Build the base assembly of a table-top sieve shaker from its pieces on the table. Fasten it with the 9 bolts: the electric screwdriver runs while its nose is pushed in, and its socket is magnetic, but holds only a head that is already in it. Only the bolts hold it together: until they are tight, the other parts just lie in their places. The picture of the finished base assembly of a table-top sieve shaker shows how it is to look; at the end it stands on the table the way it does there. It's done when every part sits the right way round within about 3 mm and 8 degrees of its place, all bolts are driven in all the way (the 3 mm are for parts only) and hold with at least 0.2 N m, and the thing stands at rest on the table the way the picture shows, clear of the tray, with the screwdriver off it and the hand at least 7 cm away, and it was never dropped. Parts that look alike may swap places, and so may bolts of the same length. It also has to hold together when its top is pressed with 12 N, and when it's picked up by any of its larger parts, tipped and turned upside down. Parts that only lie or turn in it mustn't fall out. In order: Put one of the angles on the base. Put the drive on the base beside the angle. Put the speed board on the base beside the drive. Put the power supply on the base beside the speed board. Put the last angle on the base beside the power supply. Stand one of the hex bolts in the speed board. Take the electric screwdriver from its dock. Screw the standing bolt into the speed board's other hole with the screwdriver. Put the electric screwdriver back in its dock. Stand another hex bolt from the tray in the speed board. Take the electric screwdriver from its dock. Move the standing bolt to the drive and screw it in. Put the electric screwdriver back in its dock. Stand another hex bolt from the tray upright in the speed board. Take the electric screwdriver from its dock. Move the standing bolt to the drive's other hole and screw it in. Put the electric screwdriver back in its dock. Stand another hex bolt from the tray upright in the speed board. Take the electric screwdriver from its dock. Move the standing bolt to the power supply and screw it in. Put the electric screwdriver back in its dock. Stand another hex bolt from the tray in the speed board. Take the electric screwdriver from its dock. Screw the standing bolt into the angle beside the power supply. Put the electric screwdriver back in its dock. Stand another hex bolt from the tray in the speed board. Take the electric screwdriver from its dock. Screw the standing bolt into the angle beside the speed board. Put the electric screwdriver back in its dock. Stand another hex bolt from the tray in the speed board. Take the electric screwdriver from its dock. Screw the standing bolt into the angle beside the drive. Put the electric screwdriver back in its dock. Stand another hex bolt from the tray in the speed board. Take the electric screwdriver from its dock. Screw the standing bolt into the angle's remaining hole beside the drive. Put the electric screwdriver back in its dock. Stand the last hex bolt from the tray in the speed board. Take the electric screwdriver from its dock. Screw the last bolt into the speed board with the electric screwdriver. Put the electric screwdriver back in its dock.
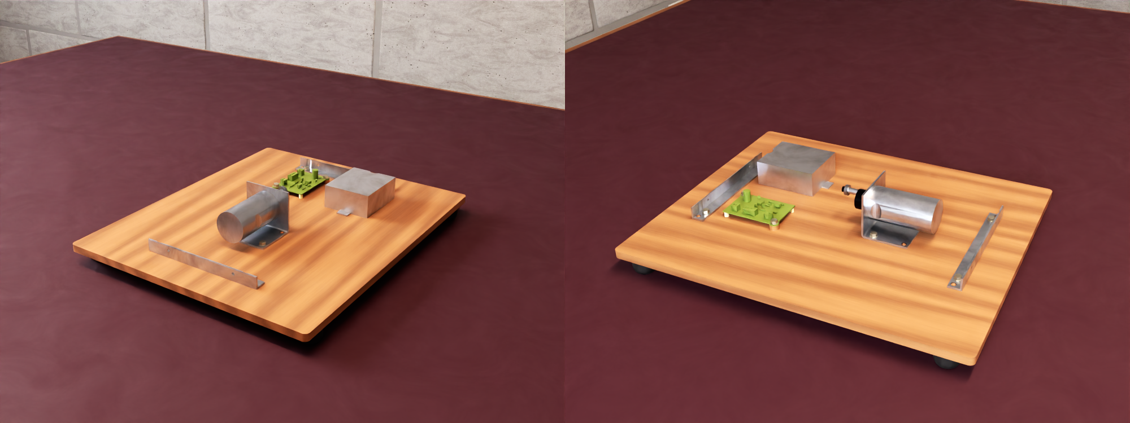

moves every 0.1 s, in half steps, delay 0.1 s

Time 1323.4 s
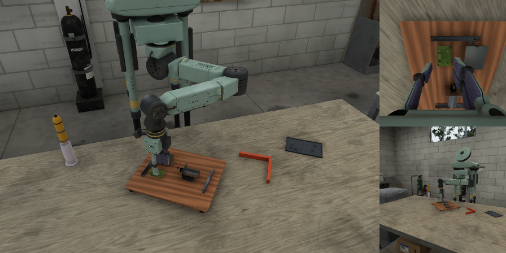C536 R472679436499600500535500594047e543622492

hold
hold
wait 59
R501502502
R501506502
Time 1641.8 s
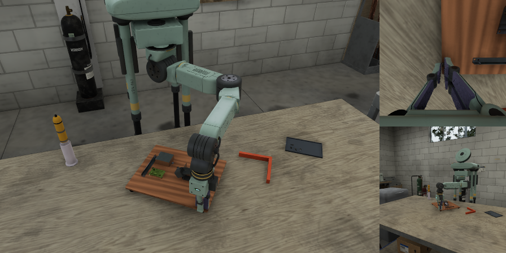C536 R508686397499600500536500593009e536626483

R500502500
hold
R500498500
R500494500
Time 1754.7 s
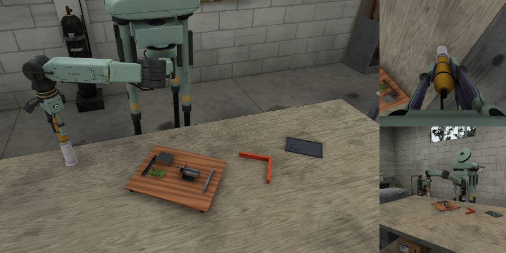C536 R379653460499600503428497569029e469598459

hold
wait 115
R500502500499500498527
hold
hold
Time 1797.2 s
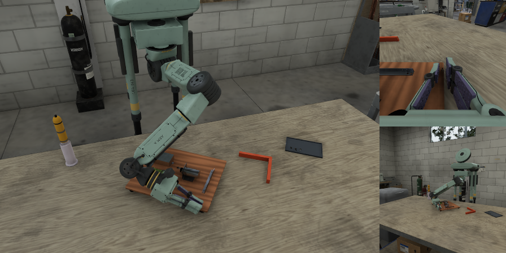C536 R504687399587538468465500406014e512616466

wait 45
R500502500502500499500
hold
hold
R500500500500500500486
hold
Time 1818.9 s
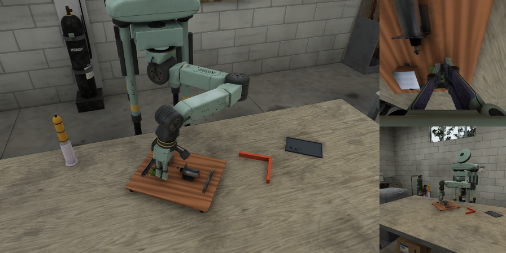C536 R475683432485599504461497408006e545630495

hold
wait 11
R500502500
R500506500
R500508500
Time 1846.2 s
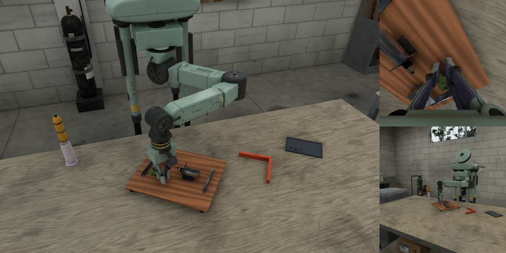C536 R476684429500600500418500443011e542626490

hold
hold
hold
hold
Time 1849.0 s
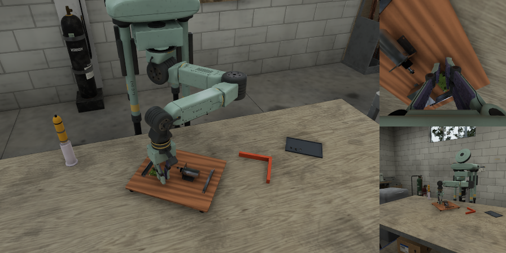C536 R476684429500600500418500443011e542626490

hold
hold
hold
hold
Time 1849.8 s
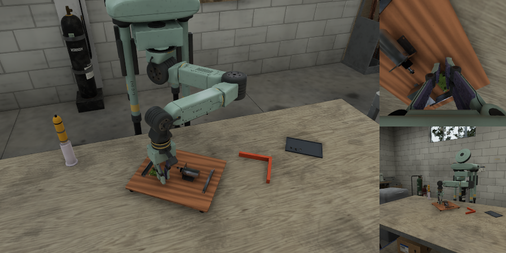C536 R476684429500600500418500443011e542626490

hold
hold
hold
R497500499
hold
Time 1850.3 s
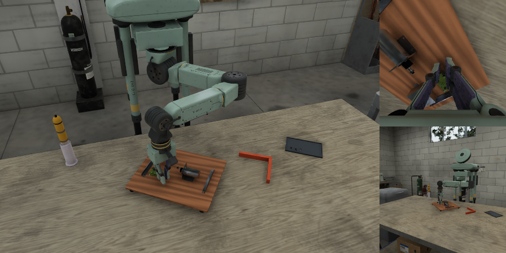C536 R476684429500600500418500443011e542626490

R497498499
R497496499
R499492498
R499488498
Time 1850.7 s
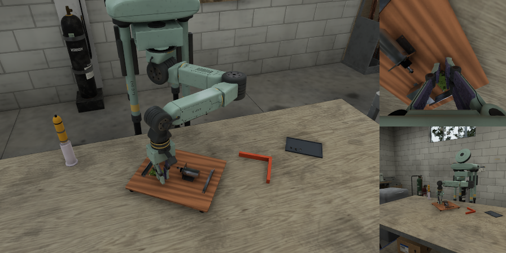C536 R475684429500600500418500443011e542626490

R500486500e500500500
R500486500
R499492498
hold
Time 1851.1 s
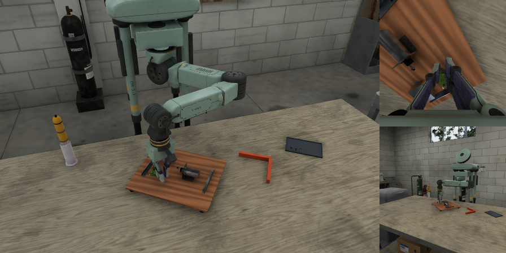C536 R475681429500600500418500443011e541625490

R500500500
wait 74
R502498499
R502496499
R497488499500502500500
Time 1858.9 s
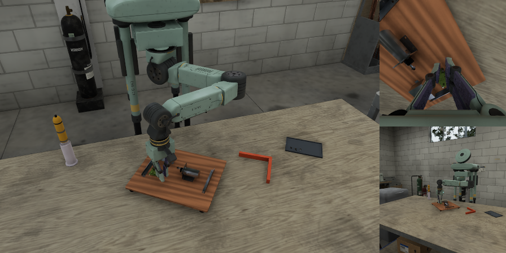C536 R475681429500600500418500443011e541625490

R495478503500504500500
R483470510500510500500
R465466520500518500500
R445466529500526500540
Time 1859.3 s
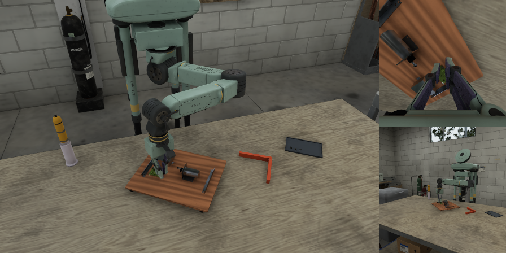C536 R472675430500600500415500448011e540622489

R428470536500532500540
R417472540500536500540
R409470542500538500539
R407470543500538500500
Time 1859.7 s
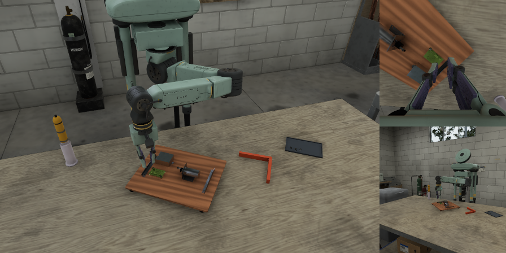C536 R454668440500600499403500474035e533618482

R407472543503538501500e447488452
R407474543503538501500
R407474543501538502500
R406472544500538500500
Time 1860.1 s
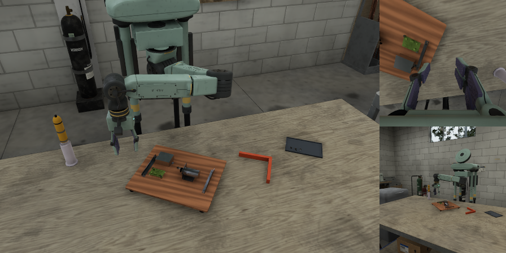C536 R436663448500600500400500499056e520614471

R407474543500536500500
R403476544501538502500
R404478545501538502500e413492460
R406478544501536502500
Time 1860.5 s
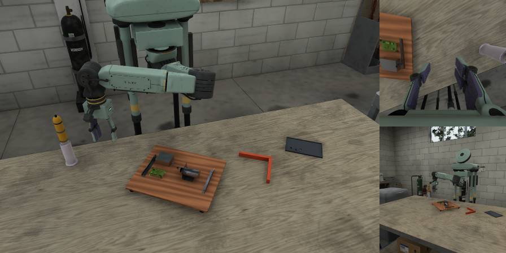C536 R416657458500600500404500528056e502610462

R405474540501536502500
R411474537500536500500
R421480535498532501500
R438488528499526503500
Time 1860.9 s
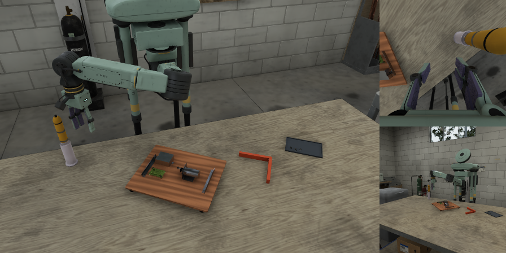C536 R396652467501600500415501552056e482606458

R456492520501518502500
R475496512500510500500
R490498506
hold
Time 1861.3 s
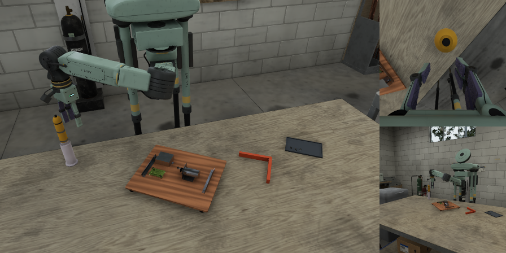C536 R387650472501600500422501562056e475606458

R500500500
hold
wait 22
R499500498
R493502492
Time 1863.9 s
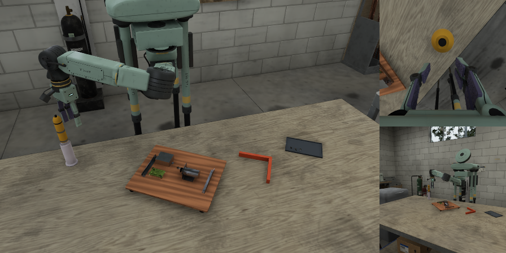C536 R387650471500600500422500562056e475606458

R489506485
R484508477
R480510468
R476508465
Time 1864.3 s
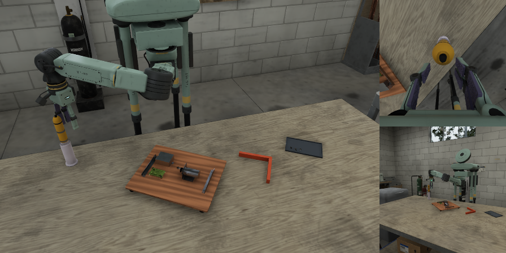C536 R384652467500600500422500562056e472607457

R477506467
R481504474
R486504483
R491502489
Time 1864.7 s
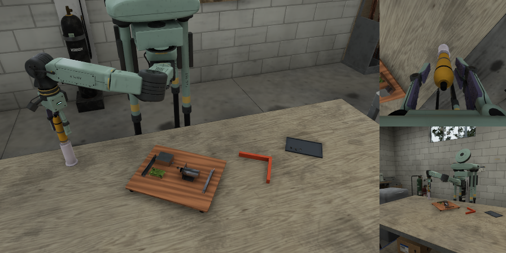C536 R380653461500600500422500562056e468607457

R495502491
R498500497
hold
R498500501500500500460
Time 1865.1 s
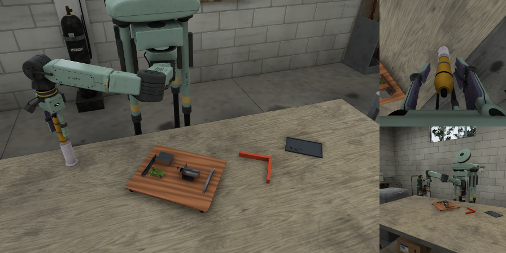C536 R379653460500600500422500562056e467608457

R500500500500500500460
R500500500500500500460
R500500500500500500460
R500500500500500500464
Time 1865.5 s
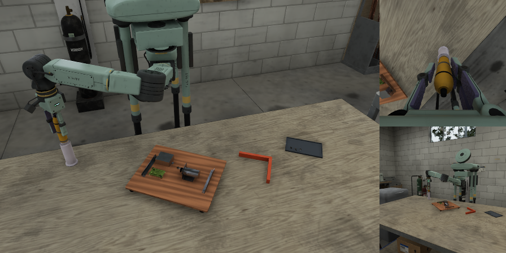C536 R379653460500600500422500562029e467608457

hold
hold
hold
hold
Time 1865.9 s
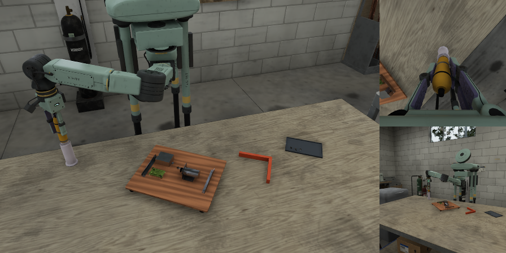C536 R379653460500600500422500562029e467608457

hold
hold
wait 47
R500492500
R498482501e494496501
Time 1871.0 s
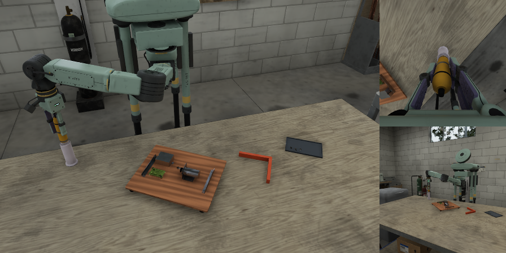C536 R379652460500600500422500562029e467608457

R498462501
R498444501
R500430500
R498424501
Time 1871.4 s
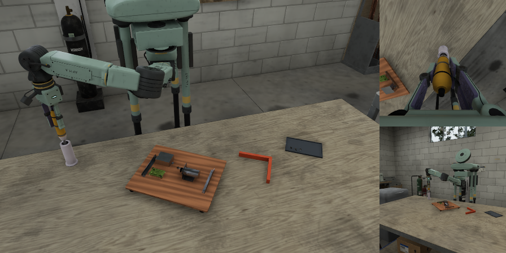C536 R379642460500600500422500562029e466603458

R501422502
R506426503
R524438498
R543456491
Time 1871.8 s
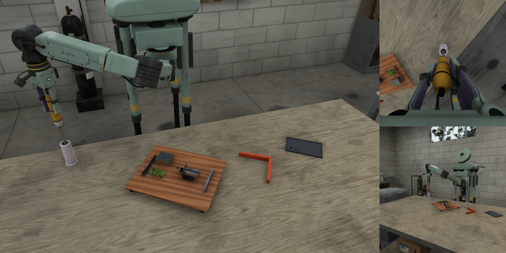C536 R381626460500600500422500562029e466595461

R566480483500502500500e557504500
R582500479
R594508475500502500500
R601510475e600498519
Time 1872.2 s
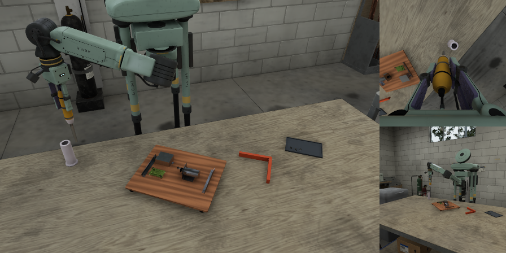C536 R398625455500600499422500563029e482597461

R603510474502504499500
R605510470
R604508469e590506534
R599506472500502500500e586488546
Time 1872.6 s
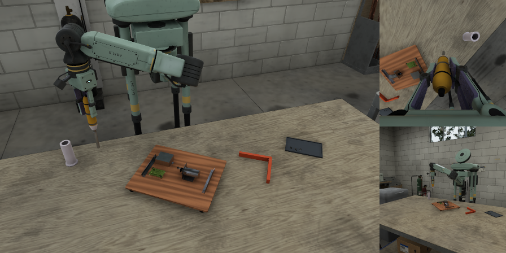C536 R420627449499600500424499564029e503599467

R600506473
R604510473499502498500e577506546
R605516475501502497500e574500554
R600514478502504499500
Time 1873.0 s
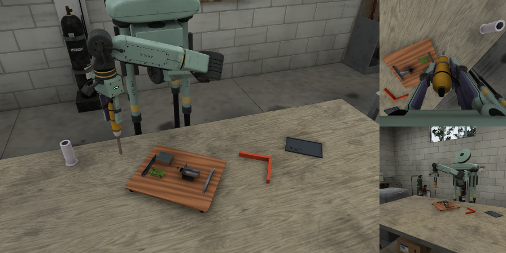C536 R443630443500600500425500566029e521599478

R597508477e560504549
R598508474e553490557
R592516480499502498500
R583526485
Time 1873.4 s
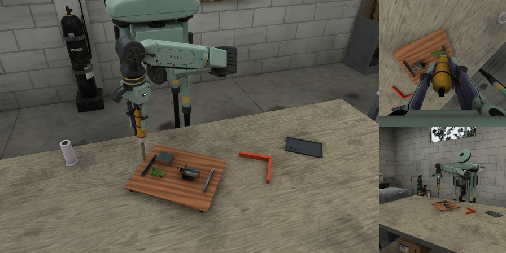C536 R463633438499600500426499567029e533600488

R567534488e533506539
R550540490e525494536
R528532493
R513522495
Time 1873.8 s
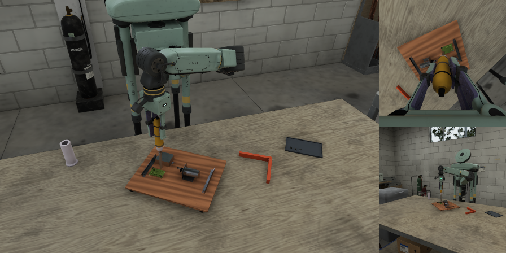C536 R475641435500600500426500568029e539602495

R502512496
R500502500
hold
hold
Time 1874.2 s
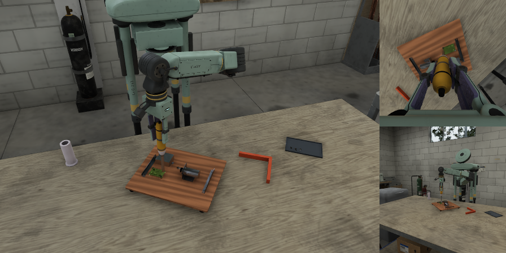C536 R475643435500600500426500568029e539603495

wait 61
R498500497
R493502492499500498500
R489504488498500497500
R487504489
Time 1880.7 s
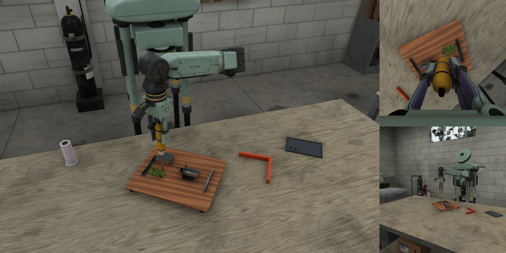C536 R474643434501600500426501568029e538602493

R491504492
R496506493
R498506497
hold
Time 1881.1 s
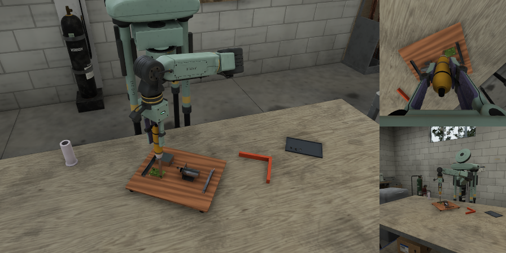C536 R473645432502600499426502567029e537603492

R501500502
hold
hold
hold
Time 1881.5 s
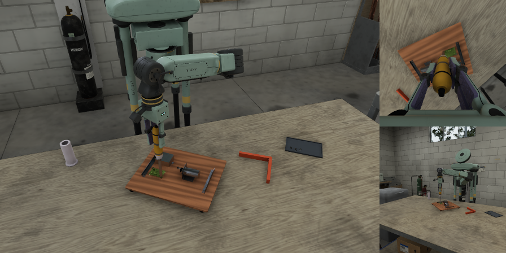C536 R472645432501600499426502568029e537603492

hold
hold
hold
hold
hold
hold
hold
hold
hold
hold
hold
hold
hold
R498498501
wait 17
R500500500
R499502498
R499502498
R500502500
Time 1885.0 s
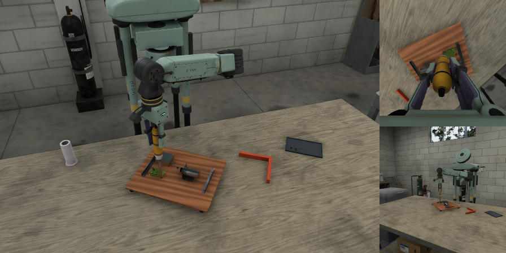C536 R472646432502600499426502568029e537603492

hold
hold
R498498501
R499498503
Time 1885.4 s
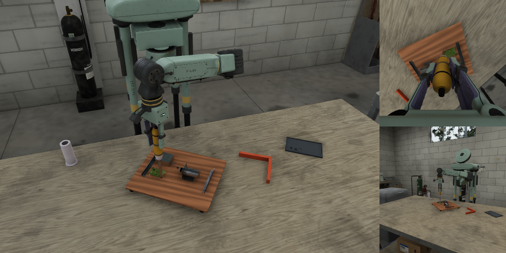C536 R472646432502600499426502567029e537603492

hold
hold
R502498499
hold
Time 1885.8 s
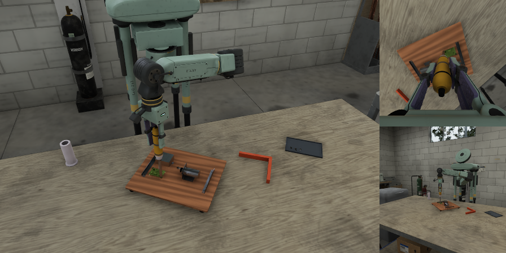C536 R472646432502600499426502568029e537603492

hold
R501500502
hold
hold
hold
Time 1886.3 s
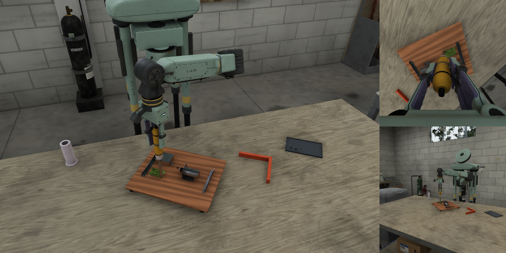C536 R473646432501600499426502568029e537603492

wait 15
R500496500
R500494500
R500488500
R498480501
R492470502
